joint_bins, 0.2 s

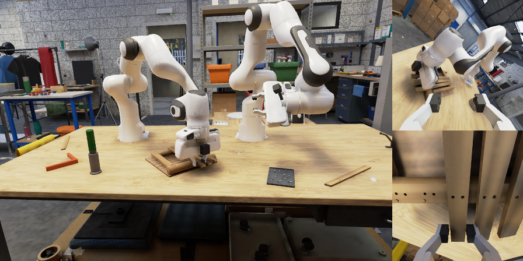R joints 41 42 3 101 -4 37 7, 531 100 49, 1 0 -100, -64 77 -1, 26. L joints -10 10 -16 139 69 105 73, 466 327 271, 0 -100 0, -71 0 71, 50. Camera 1460 198 436, -96 -11 -26, -10 99 -4

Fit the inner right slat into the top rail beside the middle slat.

128 127 128 128 128 129 128 82 128 128 128 128 128 128 128 159
